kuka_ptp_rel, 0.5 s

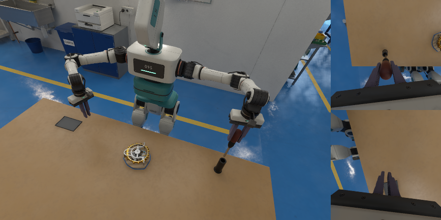R joints 79 59 -73 108 -93 99 -24, 440 -290 153, 0 0 -100, 95 -32 0, 12. L joints 125 72 -105 70 -86 111 6, 424 562 303, -1 -1 -100, 16 -99 1, 35. Torso joints 329. Base. Camera 1040 366 954, -71 -18 -68, -32 95 7

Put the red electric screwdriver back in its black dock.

L: PTP_REL {A1 -1.93, A2 1.56, A3 -0.32, A4 1.20, A5 -0.30, A6 -2.33, A7 -0.33}
L: GRIP(25.0)
